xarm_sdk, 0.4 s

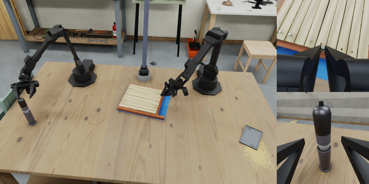R 473 -665 165, 91 33 -26, 34 -94 0, 60. L 265 142 69, 3 -62 -78, -100 -2 -2, 6. Camera 1300 84 1005, -74 -7 -66, -10 100 0
right.set_servo_cartesian([473.1, -665.0, 165.2, 180.0, -75.1, 20.0])
right.set_gripper_position(772)
left.set_servo_cartesian([265.0, 142.4, 69.4, -178.5, -38.3, -89.6])
left.set_gripper_position(76)

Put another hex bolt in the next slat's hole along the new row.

right.set_servo_cartesian([473.1, -665.0, 165.2, 180.1, -75.1, 19.9])
left.set_servo_cartesian([266.1, 138.8, 65.8, -178.7, -38.3, -89.4])
left.set_gripper_position(21)
